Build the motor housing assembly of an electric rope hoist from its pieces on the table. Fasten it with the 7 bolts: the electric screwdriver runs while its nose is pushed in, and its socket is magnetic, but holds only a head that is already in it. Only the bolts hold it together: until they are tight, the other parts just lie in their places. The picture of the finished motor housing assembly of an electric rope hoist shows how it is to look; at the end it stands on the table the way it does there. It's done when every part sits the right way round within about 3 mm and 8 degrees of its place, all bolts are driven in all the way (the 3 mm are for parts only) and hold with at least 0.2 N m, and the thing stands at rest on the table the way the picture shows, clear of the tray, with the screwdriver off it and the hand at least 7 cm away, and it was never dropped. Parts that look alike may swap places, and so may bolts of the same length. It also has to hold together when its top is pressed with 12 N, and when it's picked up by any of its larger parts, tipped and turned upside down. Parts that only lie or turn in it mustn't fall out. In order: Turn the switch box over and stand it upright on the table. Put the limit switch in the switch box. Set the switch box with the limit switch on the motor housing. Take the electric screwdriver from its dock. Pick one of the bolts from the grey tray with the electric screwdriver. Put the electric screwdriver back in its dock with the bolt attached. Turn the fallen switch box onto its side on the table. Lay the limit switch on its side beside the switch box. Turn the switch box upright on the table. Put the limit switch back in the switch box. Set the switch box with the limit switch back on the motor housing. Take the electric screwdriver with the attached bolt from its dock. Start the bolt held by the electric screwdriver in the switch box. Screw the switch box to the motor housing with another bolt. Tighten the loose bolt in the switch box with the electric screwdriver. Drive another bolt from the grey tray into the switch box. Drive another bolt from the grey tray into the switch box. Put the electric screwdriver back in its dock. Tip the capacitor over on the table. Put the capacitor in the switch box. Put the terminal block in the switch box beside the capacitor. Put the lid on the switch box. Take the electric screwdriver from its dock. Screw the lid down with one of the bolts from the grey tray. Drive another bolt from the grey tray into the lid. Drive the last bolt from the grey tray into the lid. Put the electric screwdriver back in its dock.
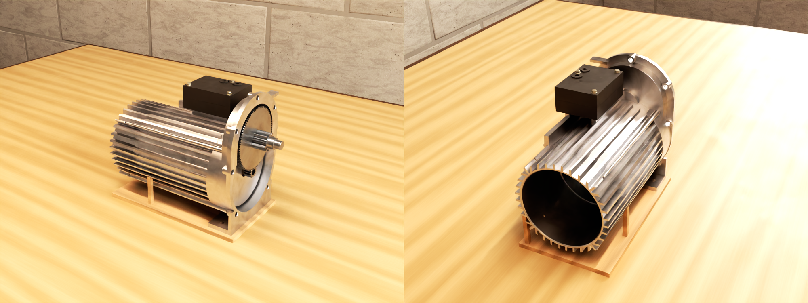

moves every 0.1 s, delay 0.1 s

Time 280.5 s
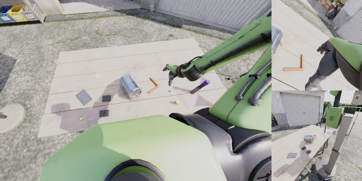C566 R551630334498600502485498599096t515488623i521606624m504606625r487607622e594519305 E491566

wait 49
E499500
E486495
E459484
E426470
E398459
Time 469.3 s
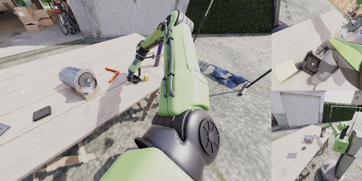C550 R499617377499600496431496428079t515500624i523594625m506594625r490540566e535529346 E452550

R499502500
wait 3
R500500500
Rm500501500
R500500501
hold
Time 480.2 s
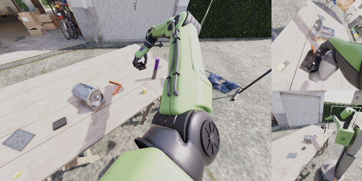C550 R509602397500600501410501457053t516512624i524580625m507580625r490543556e542529345 E452550

hold
hold
R497499499 B500500506
R491499497501499499500 B500500517
R480498494501497499500e491491500 B500500531
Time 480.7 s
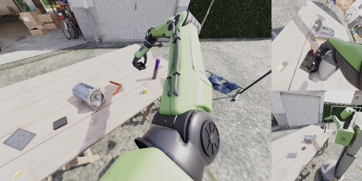C550 R508602397500600501410501457053t516512624i524580625m507580625r490543556e542529345 E452550

R472498491502495499500 B500500544
R470497491502495498500 B500500554
R474496491503496498500 B500500562
R479497492502497499500e490490498 B500500568
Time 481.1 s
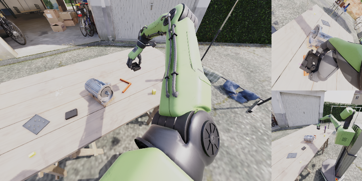C550 R497602393503600504413504452053t516512624i524580625m507580625r490543556e539525344 E452550

R484498493502497500500 B500500572
R488499495501497500500 B500500574
R493498497 B500500573
R498499498500500500500 B500500570
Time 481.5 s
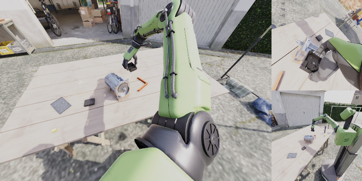C550 R491601391504600507415507448053t516512624i524580625m507580625r490543556e536521343 E452550

R503499500 B500500565
R508500503499501501500 B500500556
R514502505499503501500 B500500546
R519502507498504501500 B500500535
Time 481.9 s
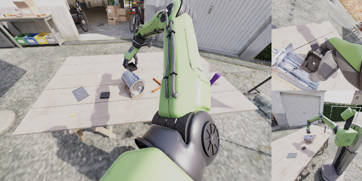C550 R493601392503600506414506449053t516513624i524580625m507580625r490543556e536522344 E452550

R524502509498504502500 B500500523
R527502509498504502500 B500500510
R528502508498504501500
R524501507498504501500
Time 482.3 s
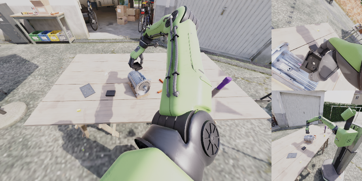C550 R503602395501600502411502455053t516513624i524580625m507580625r490543556e539526345 E452550

R515501504499503500500
R507501502
hold
hold
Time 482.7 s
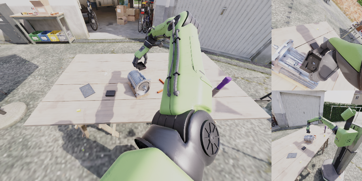C550 R509602397500600501409501458053t516513624i524580625m507580625r490543556e542529345 E452550

hold
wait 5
R500499500
R500498500
hold
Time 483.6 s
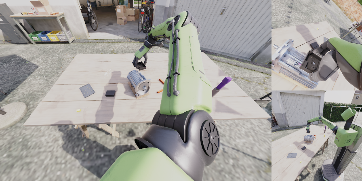C550 R509602397501600501409501458053t516513624i524580625m507580625r490543556e541529345 E452550

hold
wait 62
R504500503500503500500
R510500508501506500500
R516500514502510500500
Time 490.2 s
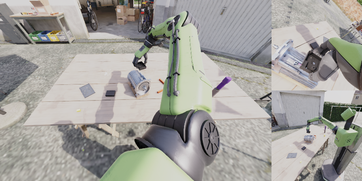C550 R510602398501600501409501459053t516513624i524580625m507580625r490543556e542529345 E452550

R522499518502514500500
R525499519502516500500
R526501518502517500500
R527501517502516500500
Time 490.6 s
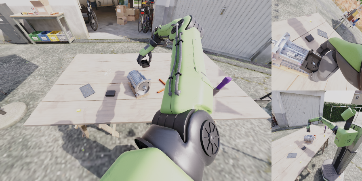C550 R518602405501600503403502478053t516513624i524580625m507580625r490543556e546532345 E452550

R528501517502516500500
R529501516502516500500
R530500515502516500500
R531499514501516500500
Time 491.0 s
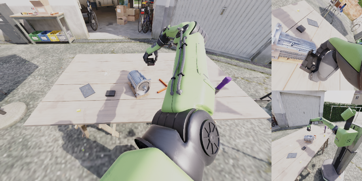C550 R530602412502600505400501502053t516513624i524580625m507580625r490543556e552536344 E452550

R532500512501516500500
R532501511502516501500
R532501511502516501500
R529500508502514500500
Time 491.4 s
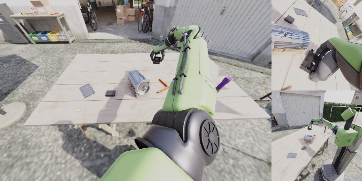C550 R544603418502600507404500527053t516513624i524580625m507580625r490543556e557540343 E452550

R523499506501511500500
R513499503501506500500
R505500501
hold
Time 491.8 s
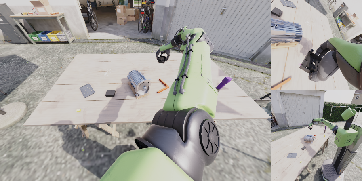C550 R554603420502600508410499543053t516513624i524580625m507580625r490543556e560543342 E452550

hold
hold
B500500502
R495499500 B500500509
R485499502500498500500 B500500520
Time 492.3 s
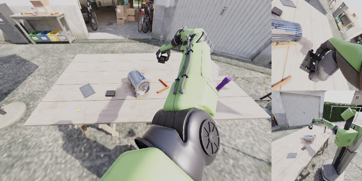C550 R554603421503600509410499543053t516513624i524580625m507580625r490543556e560543342 E452550

R473499504500497499500 B500500533
R465499504500496499500 B500500544
R464499502501496499500 B500500553
R468498501501496500500e490491502 B500500561
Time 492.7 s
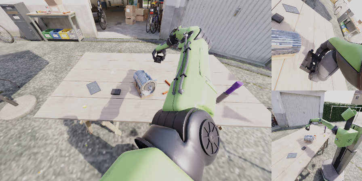C550 R544603422503600509408499539053t516513624i524580625m507580625r490543556e556540343 E452550

R472498500501496500500 B500500567
R476499500500497500500 B500500572
R480498500501498500500 B500500575
R486499499501498500500 B500500576
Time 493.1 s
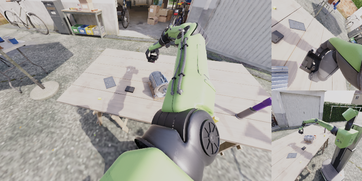C550 R532602422503599510406500534053t516513624i524580625m507580625r490543556e552537344 E452550

R492498498 B500500575
R498499499 B500500573
R504500500 B500500568
R511500500500501500500 B500500561
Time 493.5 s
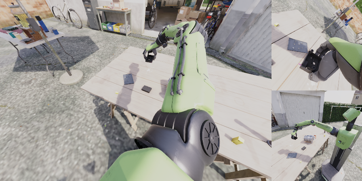C550 R528602422503599511405500532053t516513624i524580625m507580625r490543556e551535344 E452550

R518500500500502501500 B500500553
R522500499500503501500 B500500544
R527500499499504501500 B500500533
R531501498499504500500 B500500522
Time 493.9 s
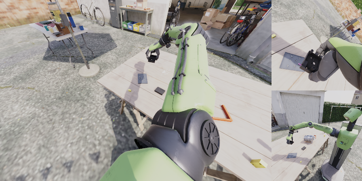C550 R535602422503599510406499534053t516513624i524580625m507580625r490543556e554537344 E452550

R535501498499504500500 B500500510
R535501496499505500500 B497500502
R529500496499504500500 B489500500
R518499497500502500500 B480500501
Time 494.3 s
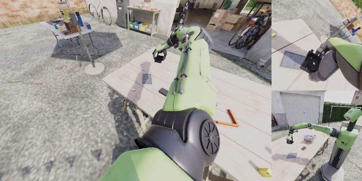C550 R549603421503600508409499541053t516513624i524580625m507580625r490543556e558542342 E452550

B472500503
R500498498 B464500505
R496499500 B456500507
R496499500 B449500507
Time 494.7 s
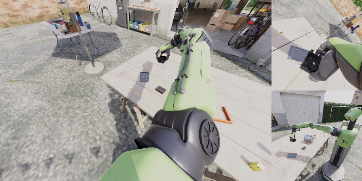C550 R553602421503600508409499542053t516513624i524580625m507580625r490543556e560543342 E452550

R497499499 B444500508
R499499499501499500500 B440499509
R498499500 B436499509
B433499508
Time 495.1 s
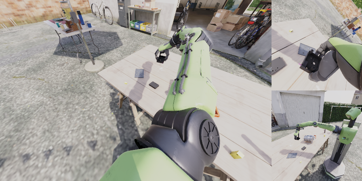C550 R552602421503600509409499542053t516513624i524580625m507580625r490543556e559542342 E452550

R501500499 B431500508
R501500498 B431500508
R500500499 B432499509
R497499500 B435499510
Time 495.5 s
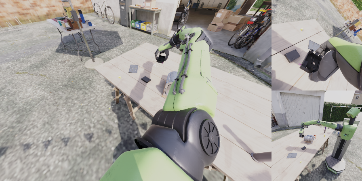C550 R552603421503600509409499541053t516513624i524580625m507580625r490543556e559542342 E452550

B438499508
R501500500 B442500507
R504500499 B448500506
R503501499500501500500 B454500506
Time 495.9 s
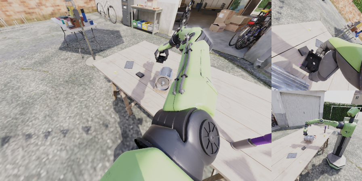C550 R551602421503600509409499541053t516513624i524580625m507580625r490543556e559542342 E452550

B461500506
R499500501 B469500505
R501500500 B477500504
R502500500 B486500502
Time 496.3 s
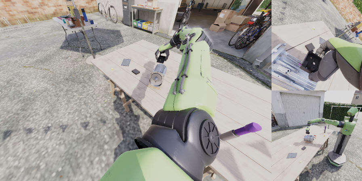C550 R552602421503600509409499542053t516513624i524580625m507580625r490543556e559542342 E452550

R503500500500501500500
R503500500m499496499
R502500500
hold
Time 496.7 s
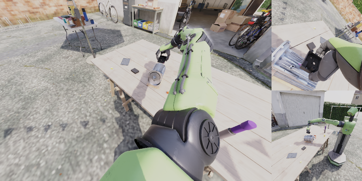C550 R554602421502600509410499543053t516513624i524580625m506580625r490543556e560543342 E452550

Rm500496499
hold
R499500500
hold
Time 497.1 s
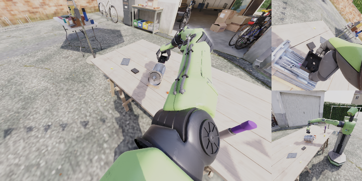C550 R554602421502600509410499543053t516513624i523580625m506580625r490543556e560543342 E452550

hold
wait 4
R499499500
hold
hold
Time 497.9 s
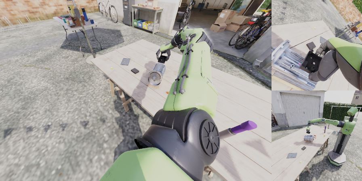C550 R554602421503600509410499543053t516513624i523580625m506580625r490543556e560543342 E452550

R500499500
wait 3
R500504500
R500511500e499511500
R500513500e499516501
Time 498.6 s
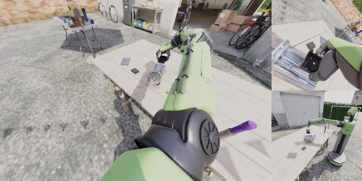C550 R554603421503600509410499543053t516513624i523580625m506580625r490543556e560543342 E452550

R500508500
Rt499508499
hold
hold
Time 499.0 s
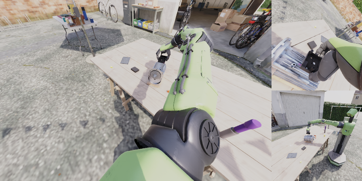C550 R554602421503600509410499543053t515512624i523580625m506580625r490543556e560543342 E452550

Rt500508500
Rt501508500
hold
hold
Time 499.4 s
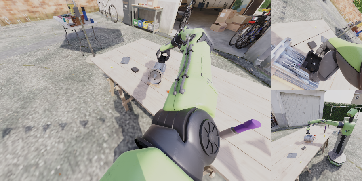C550 R554603421503600509410499543053t515512624i523580625m506580625r490543556e560543342 E452550

hold
R500500500
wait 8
Rt501509499
hold
hold
hold
hold
hold
hold
Rt500508500
hold
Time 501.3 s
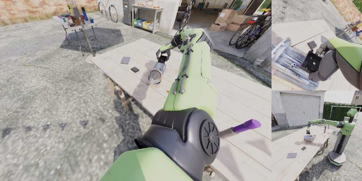C550 R554603421503600509410499543052t515513624i523580625m506580625r490543556e560543342 E452550

hold
Rt500509499
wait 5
R500496500
R500491500e499493501
